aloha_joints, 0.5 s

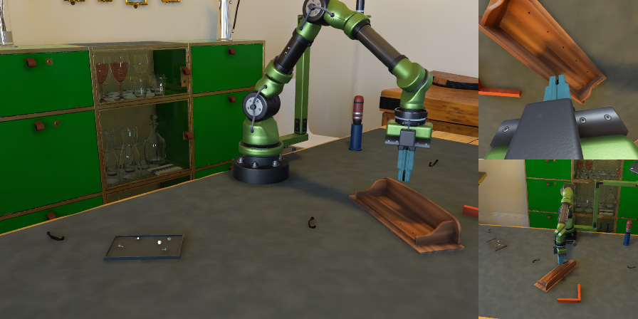R joints -16 29 -17 96 -8 66 44, 441 26 104, 0 0 -100, -91 -41 0, 4. Camera 920 -933 443, -71 65 -29, 68 74 0
[-0.279, 0.511, -0.293, 1.681, -0.138, 1.152, 0.761, 0.04]

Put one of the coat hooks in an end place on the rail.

[-0.186, 0.752, -0.445, 1.420, 0.002, 1.231, 1.187, 0.00]
